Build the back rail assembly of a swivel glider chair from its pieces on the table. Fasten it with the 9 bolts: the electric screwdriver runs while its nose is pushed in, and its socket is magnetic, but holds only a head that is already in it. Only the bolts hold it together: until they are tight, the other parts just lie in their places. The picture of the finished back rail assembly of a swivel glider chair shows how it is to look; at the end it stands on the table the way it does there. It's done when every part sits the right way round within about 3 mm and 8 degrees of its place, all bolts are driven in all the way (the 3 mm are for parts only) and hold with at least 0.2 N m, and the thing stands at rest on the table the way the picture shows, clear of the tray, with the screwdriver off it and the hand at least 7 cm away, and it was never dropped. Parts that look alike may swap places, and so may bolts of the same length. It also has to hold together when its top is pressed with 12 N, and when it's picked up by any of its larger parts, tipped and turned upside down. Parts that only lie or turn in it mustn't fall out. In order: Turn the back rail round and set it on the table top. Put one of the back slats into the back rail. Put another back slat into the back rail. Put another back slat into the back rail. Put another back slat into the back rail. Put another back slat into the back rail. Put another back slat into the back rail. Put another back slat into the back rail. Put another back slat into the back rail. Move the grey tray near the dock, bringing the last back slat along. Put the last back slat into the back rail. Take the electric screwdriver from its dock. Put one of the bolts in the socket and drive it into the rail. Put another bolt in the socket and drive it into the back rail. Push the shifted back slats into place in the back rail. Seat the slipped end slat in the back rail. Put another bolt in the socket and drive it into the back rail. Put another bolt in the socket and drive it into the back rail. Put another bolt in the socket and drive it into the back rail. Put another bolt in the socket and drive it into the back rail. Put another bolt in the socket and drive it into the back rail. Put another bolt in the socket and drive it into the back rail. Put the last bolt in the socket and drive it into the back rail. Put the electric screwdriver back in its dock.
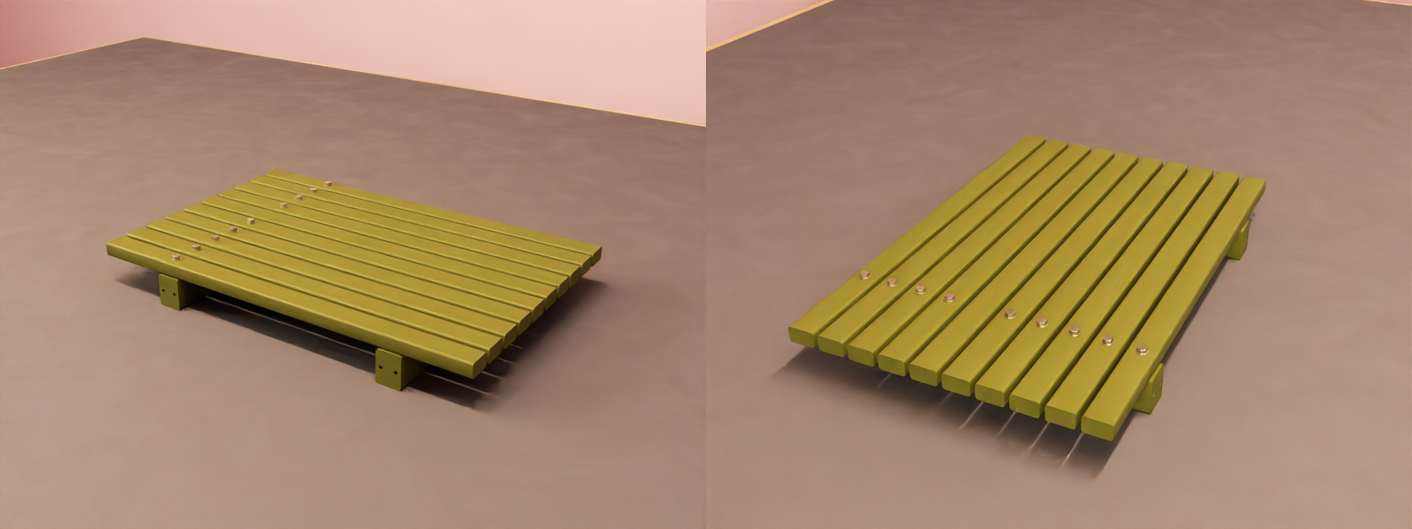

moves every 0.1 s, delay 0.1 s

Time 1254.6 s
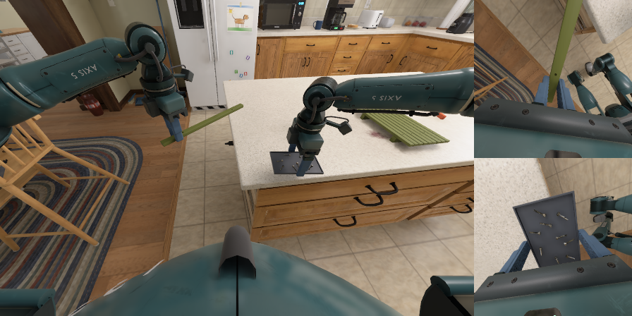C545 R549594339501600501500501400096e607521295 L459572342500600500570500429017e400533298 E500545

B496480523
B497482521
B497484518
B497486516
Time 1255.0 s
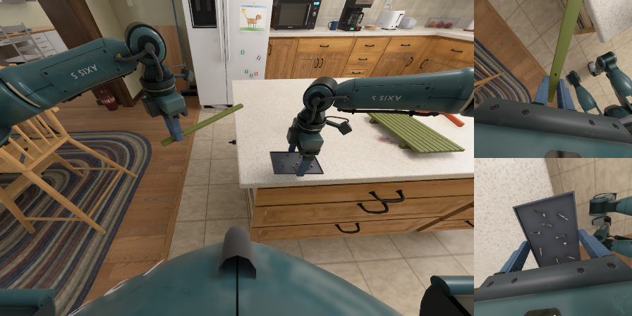C545 R549594339501600501500501400096e607521295 L459572342500600500570500429017e400533298 E500545

B497488513
B498491510
B499493508
B499496505
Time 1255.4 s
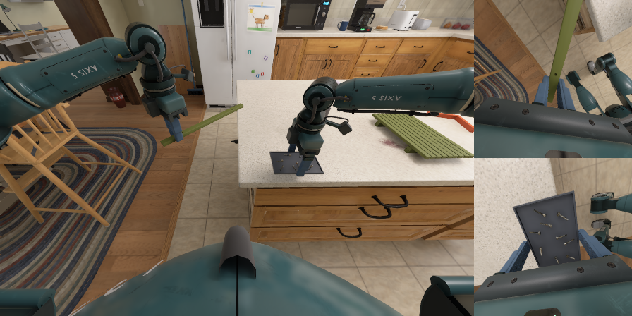C545 R549594339501600501500501400096e606521295 L459572342500600500570500429017e399533299 E500545

hold
B501497500
B503493500
B505487500
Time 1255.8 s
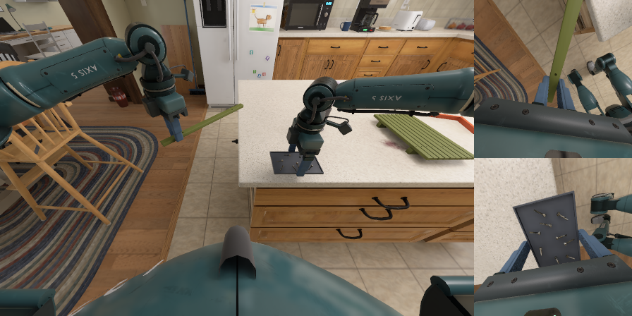C545 R549594339501600501500501400096e607521295 L460572342500600500570500429017e400533299 E500545

B506481500
B508475500
B510471500
B512467500
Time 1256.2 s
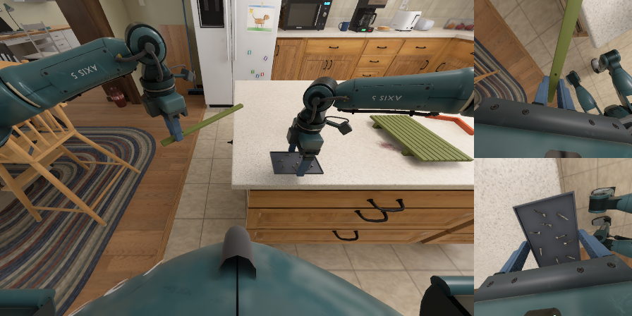C545 R549594339501600501500501400096e607521294 L459572342500600500570500429017e399533299 E500545

B512465500
B512464501
B512465501
B512465500
